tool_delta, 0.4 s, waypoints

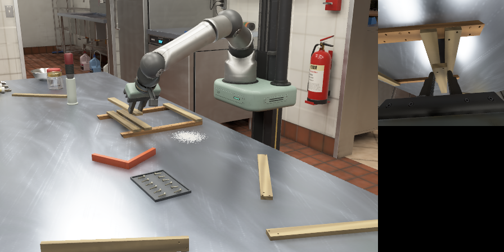R -187 381 1417, -33 77 54, -86 -1 -51, 26. Base. Camera 455, 0 30 95, 100 0 0

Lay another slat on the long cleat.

R537451481501500501474 B500500500
